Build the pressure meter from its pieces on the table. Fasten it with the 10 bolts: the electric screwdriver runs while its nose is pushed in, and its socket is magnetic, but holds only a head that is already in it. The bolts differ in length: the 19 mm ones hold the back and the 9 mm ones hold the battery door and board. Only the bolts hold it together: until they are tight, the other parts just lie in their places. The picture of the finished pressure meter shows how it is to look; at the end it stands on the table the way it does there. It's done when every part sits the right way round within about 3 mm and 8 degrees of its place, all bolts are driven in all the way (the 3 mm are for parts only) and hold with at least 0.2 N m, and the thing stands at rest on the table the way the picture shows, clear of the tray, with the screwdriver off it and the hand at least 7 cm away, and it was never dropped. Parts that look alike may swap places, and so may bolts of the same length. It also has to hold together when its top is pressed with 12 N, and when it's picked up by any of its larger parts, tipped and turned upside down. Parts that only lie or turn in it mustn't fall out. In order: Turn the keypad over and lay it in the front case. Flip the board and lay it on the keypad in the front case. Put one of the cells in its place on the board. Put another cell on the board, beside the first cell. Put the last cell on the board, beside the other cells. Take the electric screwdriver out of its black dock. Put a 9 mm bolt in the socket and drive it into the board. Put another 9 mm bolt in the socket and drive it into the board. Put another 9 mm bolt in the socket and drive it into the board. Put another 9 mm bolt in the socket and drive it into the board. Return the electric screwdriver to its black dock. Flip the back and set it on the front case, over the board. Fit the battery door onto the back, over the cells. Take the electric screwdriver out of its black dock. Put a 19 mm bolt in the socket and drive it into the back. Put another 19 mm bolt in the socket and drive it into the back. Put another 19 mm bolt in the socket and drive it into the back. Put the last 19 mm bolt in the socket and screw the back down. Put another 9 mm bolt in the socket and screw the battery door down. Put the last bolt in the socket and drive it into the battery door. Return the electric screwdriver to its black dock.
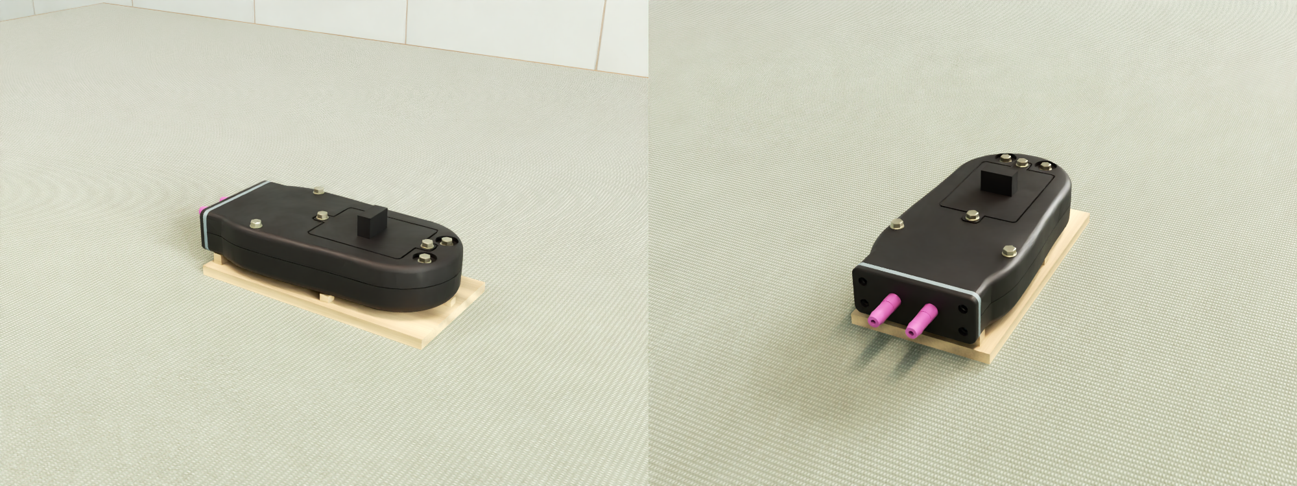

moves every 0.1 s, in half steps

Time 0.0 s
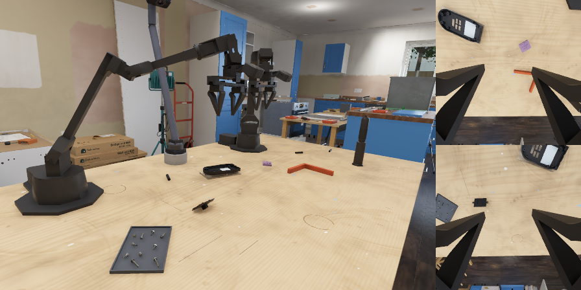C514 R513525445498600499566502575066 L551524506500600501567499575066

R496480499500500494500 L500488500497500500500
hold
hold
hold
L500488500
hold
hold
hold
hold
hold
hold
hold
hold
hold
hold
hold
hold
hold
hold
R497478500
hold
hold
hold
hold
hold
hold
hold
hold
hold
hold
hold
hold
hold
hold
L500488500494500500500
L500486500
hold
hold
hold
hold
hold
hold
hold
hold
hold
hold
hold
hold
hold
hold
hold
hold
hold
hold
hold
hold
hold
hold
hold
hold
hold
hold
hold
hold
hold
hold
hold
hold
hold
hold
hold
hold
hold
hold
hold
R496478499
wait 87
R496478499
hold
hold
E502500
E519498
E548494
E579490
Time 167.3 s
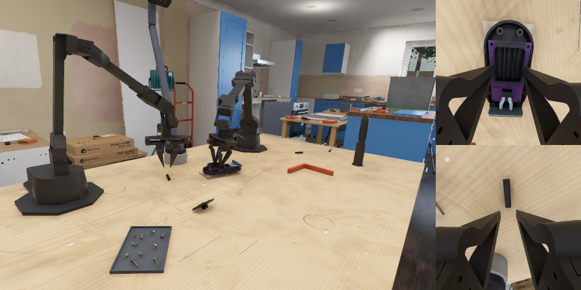C514 R462577472498600502405498470022 L509578483489599499451496587038

L492496491496500496500
L493494490495500491500
L493498490496500490500
L493496493496500490500
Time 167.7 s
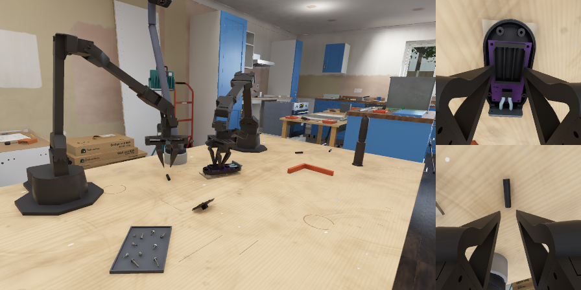C514 R462577472498600502405498470022 L509579483494600499451498587038

L493496493495502491500
L495492491495502494500
hold
L495490491496500498500
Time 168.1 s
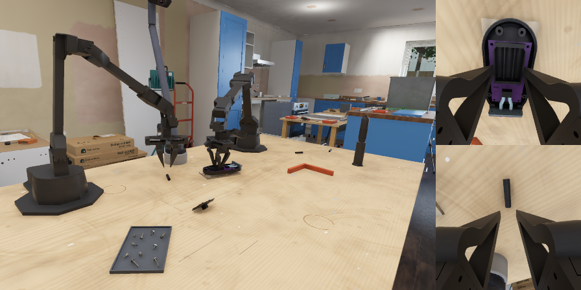C514 R462577472498600502405498470022 L509580483498600498451500587038

hold
hold
hold
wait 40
L496484493496500501500
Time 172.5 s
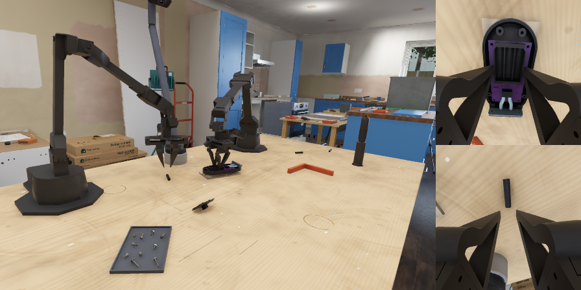C514 R462577472498600502405498470022 L509580483498600498451501587038

L497478494494500503514
L497474494494500503505
hold
L498462491491500502500
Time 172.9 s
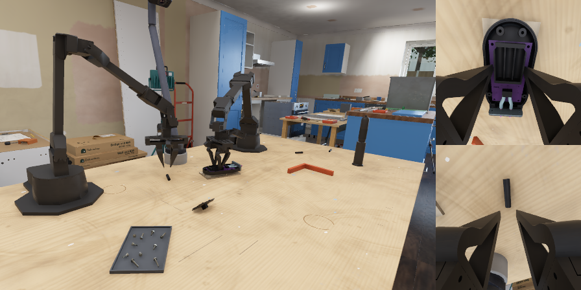C514 R462577472498600502405498470022 L509580483498600498451501587043

L496446490490500504500
L498434489
L498422489488500505500
L496412487
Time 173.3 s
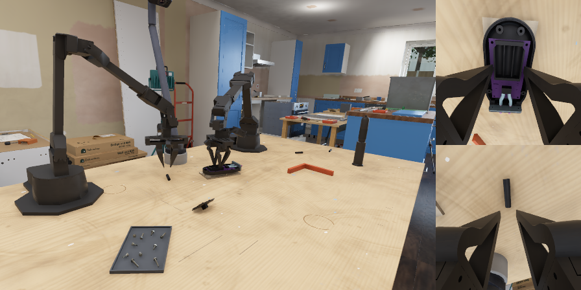C514 R462577472498600502405498470022 L509578483498600499451500587043

L496408487
L496422490490500504500
L498446491493500504500
L499460493494500503500
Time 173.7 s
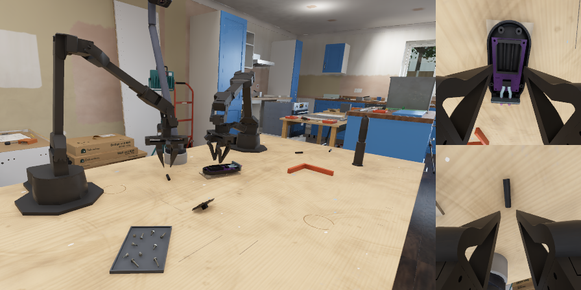C514 R462577472498600502405498470022 L509574484498600499451500587043

L498464491
hold
hold
hold
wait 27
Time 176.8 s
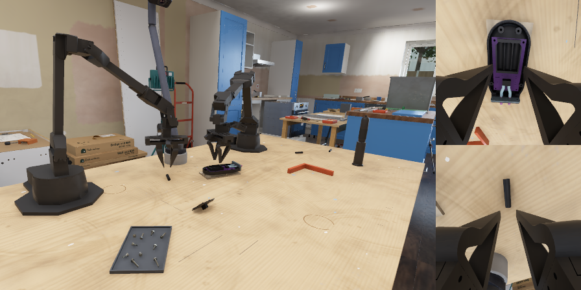C514 R462577472498600502405498470022 L509573484498600499451500587043

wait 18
L498462491491500502500
L499446490490500504500
L505426490490500504479
L518408487
L539396484
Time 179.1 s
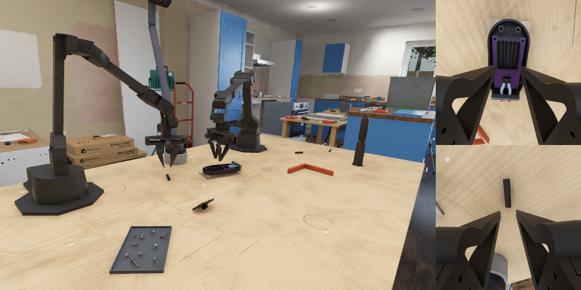C514 R462577472498600502405498470022 L509572484499600500451500587035

L567400485487502504500
L596412487
L618424488486502502500
L635440492
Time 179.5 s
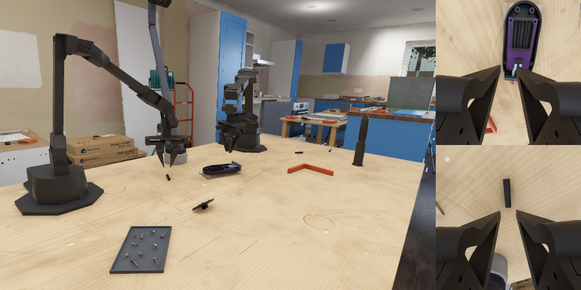C514 R462577472498600502405498470022 L521563482498600498453501588022

L643448498487502501500
L644450502
L644450511486500499500
L641452519486500499500
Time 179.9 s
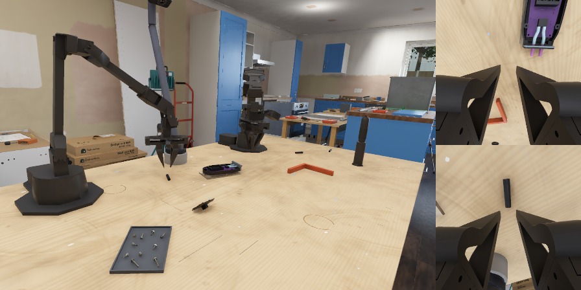C514 R462577472498600502405498470022 L543560482498600496454503589022

L640454528485500498500
L637456533486502496500
L635458540486502496500
L632460546488502495500
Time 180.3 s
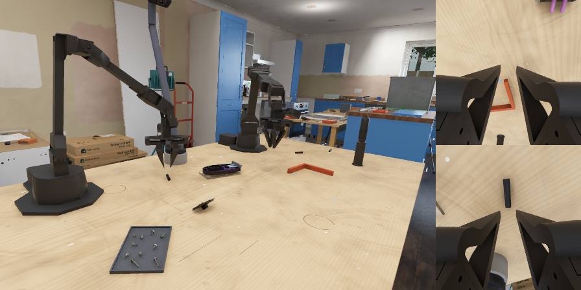C514 R462577472498600502405498470022 L564558487499600493456506590022

L629462551488500495500
L623462556489500494500
L617462562488500492500
L614464567
